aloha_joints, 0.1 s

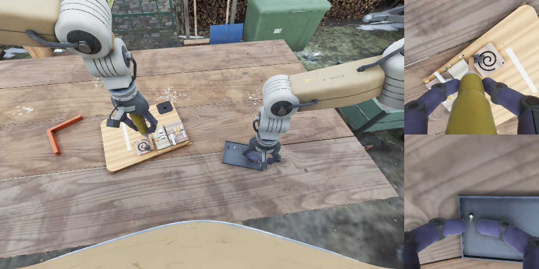R joints 89 16 -119 97 -68 -5 97, 346 -207 13, -4 -12 -99, 28 95 -13, 12, tips 0 -15 130, 0 14 131. L joints 111 19 -116 101 -68 14 70, 391 182 154, -1 1 -100, 19 98 1, 22, tips 0 19 145, 0 -20 146. Torso joints 489. Base. Head 0 57. Camera 93 0 585, 54 0 -84, 0 -100 0
[1.935, 0.328, -2.021, 1.765, -1.189, 0.252, 1.216, 0.18, 0.000, 0.019, 0.145, 0.000, -0.020, 0.146, 1.555, 0.280, -2.082, 1.691, -1.180, -0.085, 1.691, 0.10, 0.000, -0.015, 0.130, 0.000, 0.014, 0.131, 0.489, 0.000, 0.000, 0.000, -0.001, 0.994]

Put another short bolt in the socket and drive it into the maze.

[1.932, 0.330, -2.021, 1.767, -1.186, 0.247, 1.218, 0.06, 0.000, -0.011, 0.129, 0.000, 0.023, 0.120, 1.542, 0.284, -2.084, 1.685, -1.170, -0.101, 1.701, 0.10, 0.000, -0.015, 0.130, 0.000, 0.015, 0.130, 0.489, 0.000, 0.000, 0.000, -0.002, 0.994]
